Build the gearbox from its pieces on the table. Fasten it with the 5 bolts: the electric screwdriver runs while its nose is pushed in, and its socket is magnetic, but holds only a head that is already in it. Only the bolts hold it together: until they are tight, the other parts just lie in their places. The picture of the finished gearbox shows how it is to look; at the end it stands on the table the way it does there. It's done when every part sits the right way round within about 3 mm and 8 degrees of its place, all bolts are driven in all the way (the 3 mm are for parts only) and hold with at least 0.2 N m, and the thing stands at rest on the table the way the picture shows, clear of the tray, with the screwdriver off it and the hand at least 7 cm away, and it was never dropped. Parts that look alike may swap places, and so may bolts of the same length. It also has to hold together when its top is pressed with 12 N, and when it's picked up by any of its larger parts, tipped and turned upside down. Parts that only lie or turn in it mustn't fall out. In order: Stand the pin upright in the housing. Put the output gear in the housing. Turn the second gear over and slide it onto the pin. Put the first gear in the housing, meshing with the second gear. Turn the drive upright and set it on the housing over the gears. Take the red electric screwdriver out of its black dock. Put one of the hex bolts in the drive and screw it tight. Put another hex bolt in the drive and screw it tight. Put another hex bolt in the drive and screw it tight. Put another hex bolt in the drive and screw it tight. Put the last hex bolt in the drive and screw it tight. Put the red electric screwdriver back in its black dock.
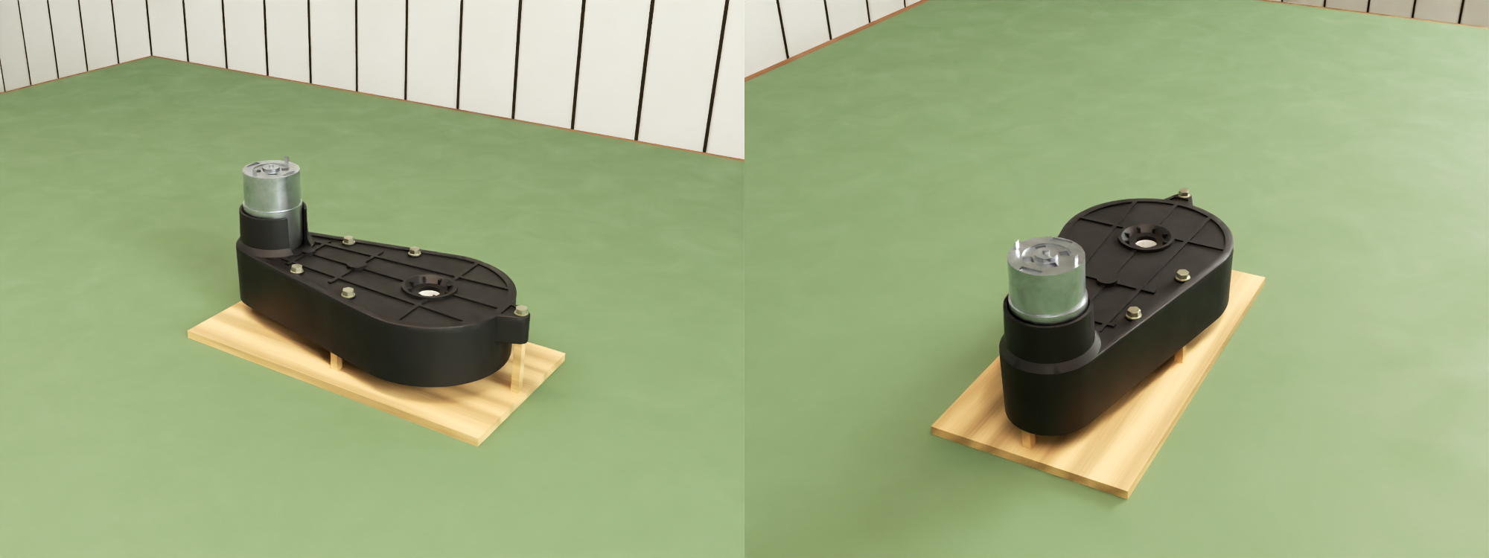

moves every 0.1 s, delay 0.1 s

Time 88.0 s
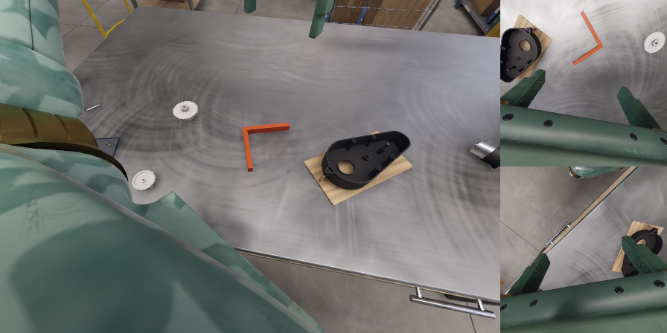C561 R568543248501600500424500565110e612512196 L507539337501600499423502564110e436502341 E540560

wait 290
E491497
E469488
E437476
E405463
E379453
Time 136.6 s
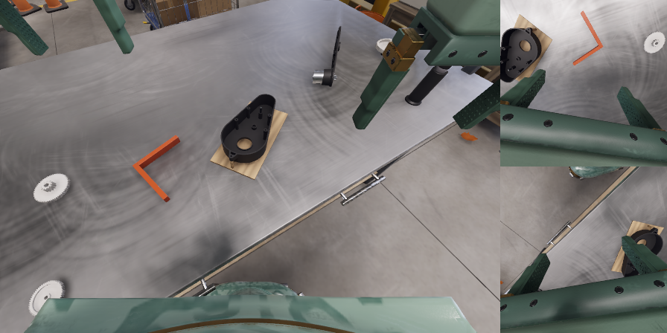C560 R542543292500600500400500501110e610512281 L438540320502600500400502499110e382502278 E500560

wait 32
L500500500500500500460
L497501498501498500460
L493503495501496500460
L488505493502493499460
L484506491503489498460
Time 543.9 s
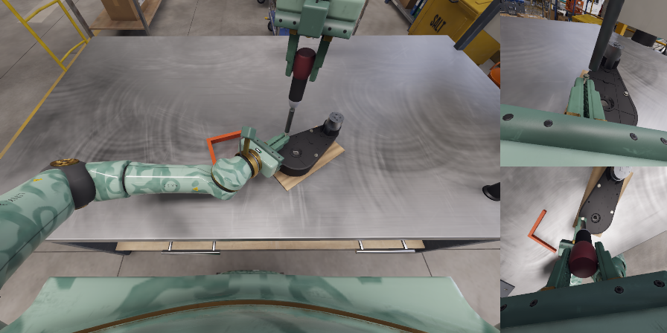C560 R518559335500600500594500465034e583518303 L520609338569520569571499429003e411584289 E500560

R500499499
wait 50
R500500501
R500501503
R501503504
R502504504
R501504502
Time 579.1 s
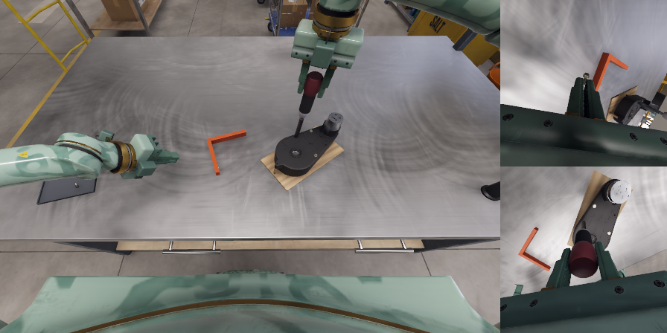C560 R529576344500600500594500465034e589528303 L445618327549573547568434532003e363547262 E500560

L532496503514511502500
L531496504515511503500
L530495504515510503500
L531495503515510503500
L532496503515510504500
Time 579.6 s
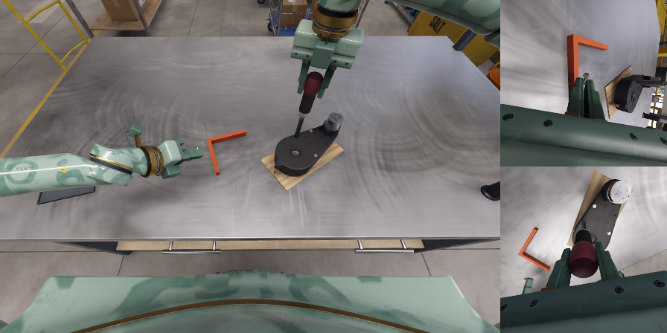C560 R529576344500600500594500466034e589528303 L462615329556562555575434498003e368555269 E500560

L532496503515509504500e516516517
L531496503515509504500
L530496503515509504500
L531495504516508504500
L531495504516508504500
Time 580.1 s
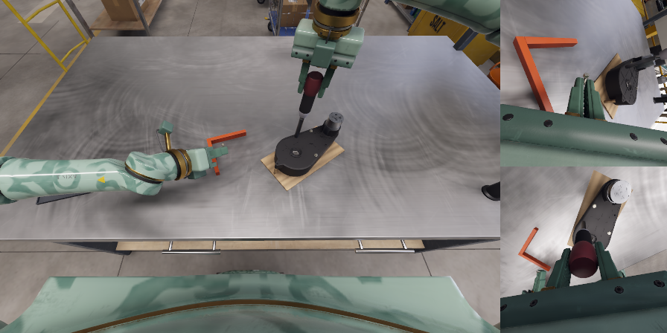C560 R529575343500600500594500465034e589528303 L480613330562550560577446466003e377564278 E500560

L531496504516507505500
L532496503516507505500
L531496502516506505500
L531495502517506505500
L532495503517506505500
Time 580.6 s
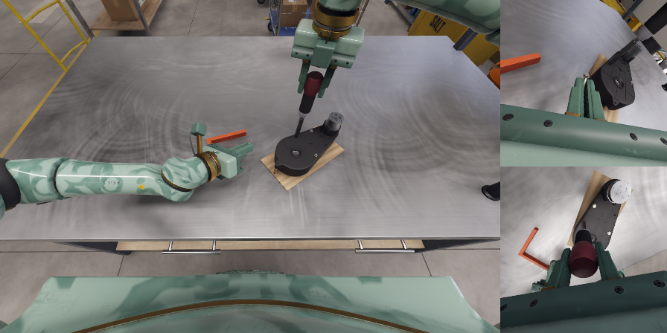C560 R529575343500600500594500465034e589528303 L497611332566537565575467442003e389573285 E500560

L532496504516505505500
L530497504515504505500
L527499504513503505500
L524502506511502504500
L520504507508502503500e521504507
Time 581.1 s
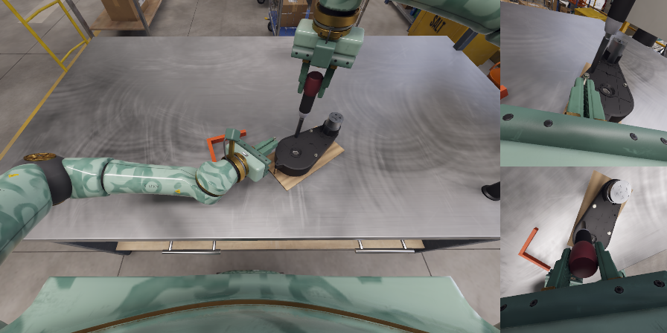C560 R529575343500600500594500465034e589528303 L514609335569524568571493430003e404579290 E500560

L516505507505501502500
L511506506
L506506505
L502503503
L501501501
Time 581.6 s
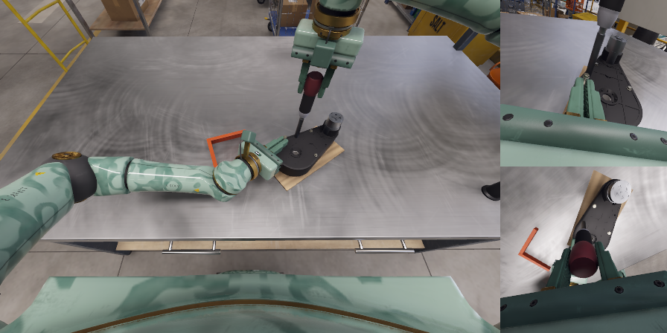C560 R529575343500600500594500465034e589528303 L520613338569521569571499429003e412581292 E500560

hold
hold
hold
R500505499
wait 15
L500501500
L500503500
R501503499 L500503499
R501501499 L500503499
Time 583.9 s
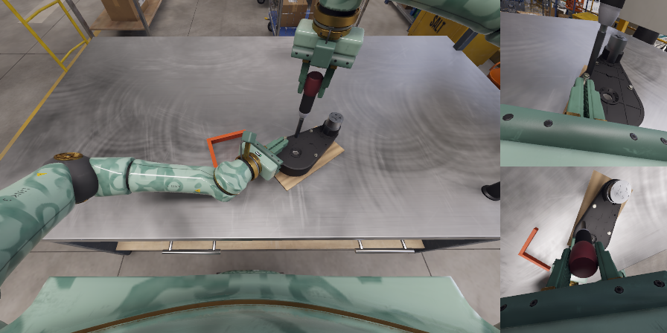C560 R529575343500600500594500465034e589528303 L520613338569521569571499429003e413582292 E500560

R501498500
R500494500
R500489499
R500481499
R499477498
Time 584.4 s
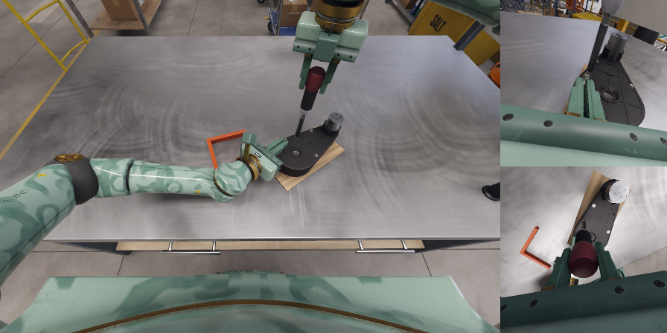C560 R529572343500600499594500465034e589526302 L520614338569521569571499429003e413582291 E500560

R497477496
R492477493 L501498500
R488479490 L501496500
R485484488 L500494500
R484489486 L499493499
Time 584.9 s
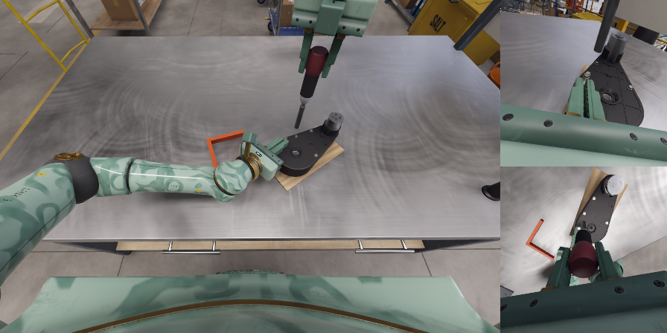C560 R525560340500600499594500465034e586519302 L521613338569521569571499429003e413582292 E500560

R485494487 L500493499
R488498489 L500494499
R493501494 L500494499
R496501497
L500498500
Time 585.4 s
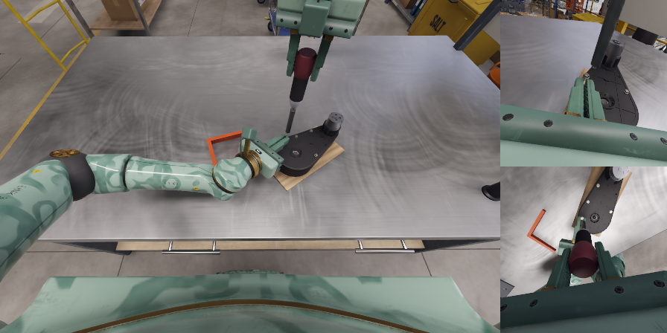C560 R519559335500600499594500465034e583518303 L521610338569521569571499429003e412580293 E500560

hold
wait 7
R500499500
hold
R500499499
hold
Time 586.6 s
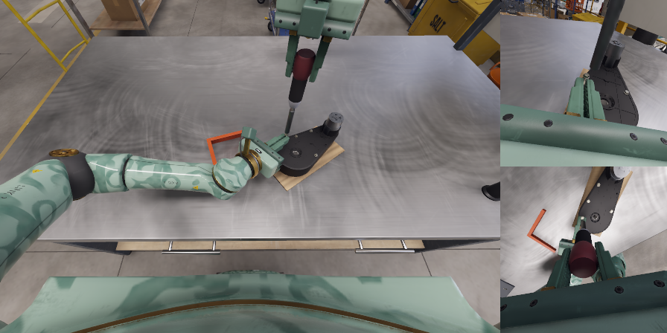C560 R519559335500600499594500465034e583518303 L520610338569521569571499429003e412580293 E500560

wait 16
R500500502
R501503505
R501505505
R501506504
R501505502 L500499499
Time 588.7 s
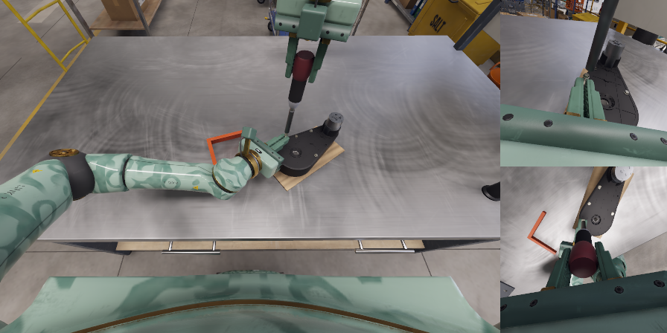C560 R519561337500600499594500465034e582519304 L520610338569521569571499429003e412580293 E500560

R500503500
R500502500 L500499499
R500502499
R500503499
R500503499
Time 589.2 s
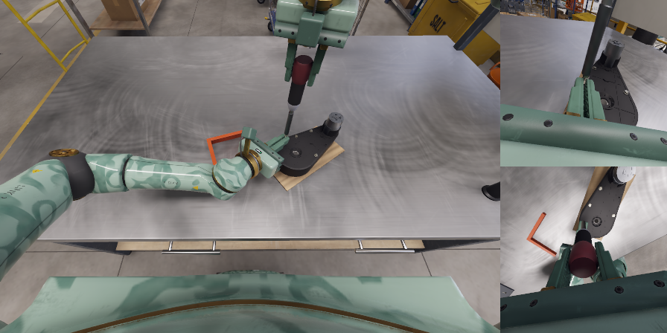C560 R519564337500600499594500465034e583520304 L520610338569522569571499429003e412580293 E500560

R500504499
R499504499 L500498500501500499500
R500504499 L500498500502500498500
R500504499 L501497500504500497500
R500504499 L501497500505500495500
